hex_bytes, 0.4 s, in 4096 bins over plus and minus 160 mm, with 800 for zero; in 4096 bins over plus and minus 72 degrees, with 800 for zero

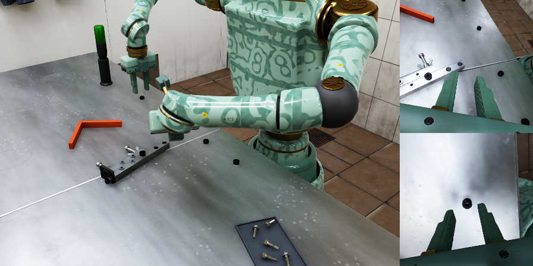R -206 570 1261, 1 100 0, 80 -1 61, 34. L -73 491 854, -15 61 78, 98 0 19, 26. Base. Camera 613, 0 51 86, 100 0 0

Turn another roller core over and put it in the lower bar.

7FF7FA803800800800B017F98D379696FA48758C44800800800
